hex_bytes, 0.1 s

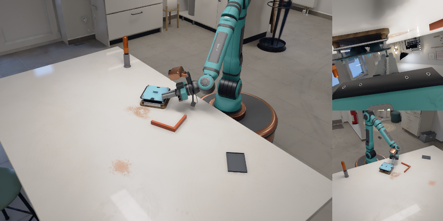R -9 860 1386, -95 31 2, -2 2 -100, 8. Base. Camera 1691, 0 57 82, 100 0 0

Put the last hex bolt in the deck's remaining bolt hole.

80F802805800800800FF3800800800
